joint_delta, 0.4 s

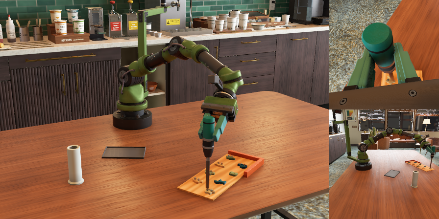R joints 23 58 -28 52 -52 61 -112, 442 -511 186, -14 -83 -54, -99 17 -1, 33. Camera 664 -1599 605, -29 91 -30, 95 31 0

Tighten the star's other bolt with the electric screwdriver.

R497500498509498493510467
